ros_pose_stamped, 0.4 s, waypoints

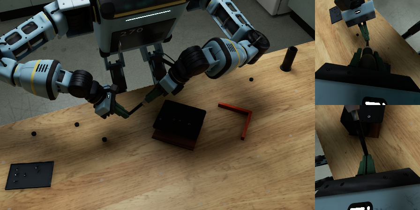R 405 -176 74, 22 60 -77, 94 -34 0, 2. L 439 -84 172, -22 -61 -76, -68 66 -32, 35. Camera 1156 -321 1022, -61 22 -77, 35 94 -1
right_pose: {position: {x: 0.4050, y: -0.1758, z: 0.0739}, orientation: {x: -0.769, y: -0.541, z: -0.278, w: 0.194}}
right_gripper: {position: 0.0016}
left_pose: {position: {x: 0.4388, y: -0.0841, z: 0.1722}, orientation: {x: 0.319, y: -0.883, z: 0.263, w: 0.220}}
left_gripper: {position: 0.0346}

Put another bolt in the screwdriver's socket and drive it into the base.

right_pose: {position: {x: 0.4044, y: -0.1747, z: 0.0748}, orientation: {x: -0.769, y: -0.541, z: -0.278, w: 0.194}}
right_gripper: {position: 0.0166}
left_pose: {position: {x: 0.4383, y: -0.0848, z: 0.1712}, orientation: {x: 0.322, y: -0.882, z: 0.263, w: 0.221}}
left_gripper: {position: 0.0000}
